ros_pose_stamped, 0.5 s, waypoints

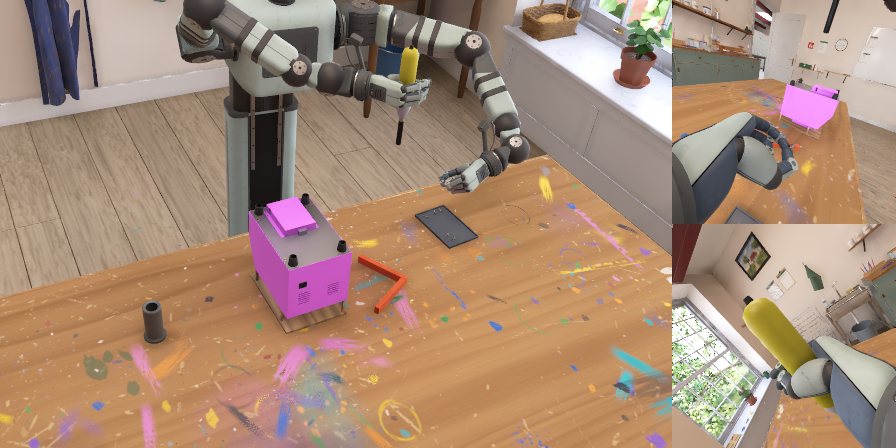R 554 149 481, 2 100 3, 100 -2 1, 0, tips 12 46 97, 18 40 104, 4 34 102, -10 36 100. L 503 261 173, -50 -73 -46, -82 58 -4, 0, tips 15 -35 89, 16 -45 91, 6 -38 53, -8 -36 47. Base. Camera 1753 -579 1218, -71 32 -63, 37 93 7
right_pose: {position: {x: 0.5536, y: 0.1493, z: 0.4806}, orientation: {x: -0.493, y: -0.489, z: -0.515, w: 0.502}}
right_gripper: {position: 0.0000}
right_thumb: {thumb_x: 0.0117, thumb_y: 0.0460, thumb_z: 0.0974}
right_index: {index_x: 0.0177, index_y: 0.0400, index_z: 0.1039}
right_middle: {middle_x: 0.0038, middle_y: 0.0345, middle_z: 0.1016}
right_ring: {ring_x: -0.0097, ring_y: 0.0365, ring_z: 0.1004}
left_pose: {position: {x: 0.5029, y: 0.2609, z: 0.1728}, orientation: {x: 0.384, y: -0.764, z: 0.252, w: 0.454}}
left_gripper: {position: 0.0000}
left_thumb: {thumb_x: 0.0153, thumb_y: -0.0346, thumb_z: 0.0893}
left_index: {index_x: 0.0164, index_y: -0.0452, index_z: 0.0908}
left_middle: {middle_x: 0.0056, middle_y: -0.0377, middle_z: 0.0527}
left_ring: {ring_x: -0.0085, ring_y: -0.0358, ring_z: 0.0472}
base: {forward: 0.0000, left: 0.0000, turn_left: 0.000}

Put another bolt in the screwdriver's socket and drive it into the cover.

right_pose: {position: {x: 0.5534, y: 0.1496, z: 0.4812}, orientation: {x: -0.495, y: -0.491, z: -0.514, w: 0.500}}
right_gripper: {position: 0.0004}
right_thumb: {thumb_x: 0.0132, thumb_y: 0.0618, thumb_z: 0.0893}
right_index: {index_x: 0.0157, index_y: 0.0235, index_z: 0.0952}
right_middle: {middle_x: 0.0046, middle_y: 0.0316, middle_z: 0.0996}
right_ring: {ring_x: -0.0097, ring_y: 0.0345, ring_z: 0.0994}
left_pose: {position: {x: 0.5081, y: 0.2524, z: 0.1808}, orientation: {x: 0.413, y: -0.722, z: 0.288, w: 0.474}}
left_thumb: {thumb_x: 0.0160, thumb_y: -0.0386, thumb_z: 0.0874}
left_index: {index_x: 0.0171, index_y: -0.0402, index_z: 0.0877}
left_ring: {ring_x: -0.0084, ring_y: -0.0348, ring_z: 0.0483}
base: {forward: -0.0001, left: -0.0006, turn_left: 0.000}
